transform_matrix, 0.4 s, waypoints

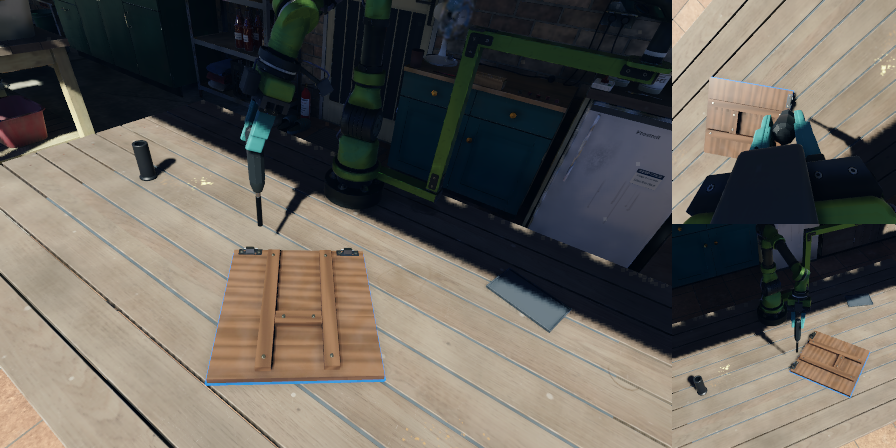R 360 -20 287, 31 -19 -93, -53 -85 0, 29. Camera 792 431 593, -67 -40 -62, -57 82 8
matrix: 0.789 -0.530 0.311 0.360 -0.494 -0.848 -0.191 -0.020 0.365 -0.003 -0.931 0.287; gripper: 0.029

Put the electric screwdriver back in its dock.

matrix: 0.789 -0.529 0.312 0.352 -0.493 -0.848 -0.192 -0.167 0.366 -0.003 -0.930 0.326; gripper: 0.000
